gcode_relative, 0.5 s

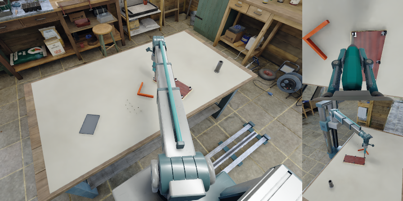R 751 -382 150, 4 2 -100, 25 -97 -1, 28. Base. Camera 18 130 902, 51 -33 -79, -54 -84 0

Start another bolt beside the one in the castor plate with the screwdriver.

G91 G1 X-8.1 Y2.9 Z-0.5 A-1.4 B-3.6 C0.1 S0.0
